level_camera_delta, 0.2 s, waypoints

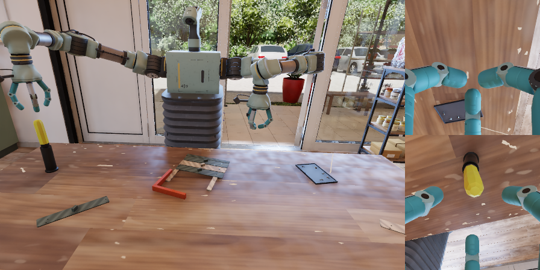R -622 237 825, 0 100 1, -66 0 75, 72, tips 0 -44 147, 38 22 147, -38 22 146. L 232 337 898, 0 100 0, -41 0 91, 15, tips 0 15 132, 13 -8 133, -14 -8 133. Base. Camera 511, 1 38 92, 100 -2 0

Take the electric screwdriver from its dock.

R502499500500500500501t500500500i500500500m500500500 L502501501500500500500t500500500i500499500m500500500 B511484515
